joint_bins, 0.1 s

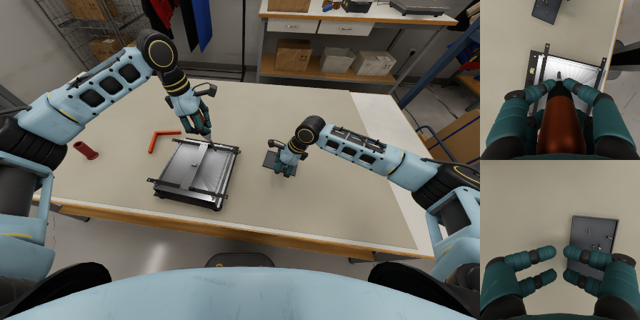R joints 60 49 -76 101 75 -74 65, 472 -158 65, 5 21 -98, 96 -26 -1, 8, tips 19 -12 109, 19 12 109, -19 12 109, -19 -12 109. L joints 83 40 -70 95 94 -95 55, 493 117 256, -2 -23 -97, -100 1 2, 9, tips 21 12 129, 19 -13 130, -19 -4 129, -19 6 130. Torso joints 683. Base. Head 0 55. Camera 126 -1 612, 57 0 -82, 0 -100 0

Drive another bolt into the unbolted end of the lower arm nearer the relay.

131 115 125 108 125 123 133 18 128 128 128 128 128 128 128 128 128 128 128 128 130 128 127 117 124 123 117 0 128 128 128 128 128 128 128 128 128 128 128 128 128 128 128 128 128 128
